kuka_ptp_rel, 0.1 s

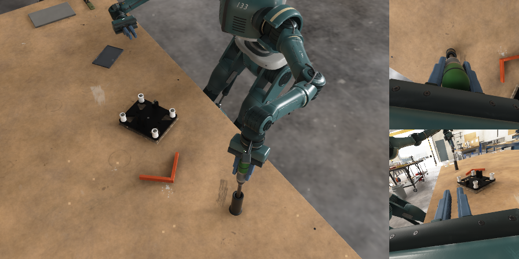R joints 26 63 -34 74 -21 85 -102, 441 -311 161, 9 100 0, 100 -9 0, 13. L joints 99 66 -83 57 -99 91 15, 523 596 260, 24 11 -96, 43 -90 0, 33. Torso joints 344. Base. Camera 984 1031 1256, -34 -52 -78, -83 55 0

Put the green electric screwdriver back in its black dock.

R: PTP_REL {A1 0.02, A2 -0.03, A3 -0.01, A4 -0.05, A5 -0.01, A6 0.03, A7 0.00}
L: PTP_REL {A1 -1.68, A2 0.37, A3 -0.16, A4 0.46, A5 0.37, A6 -1.74, A7 0.29}
L: GRIP(0.5)
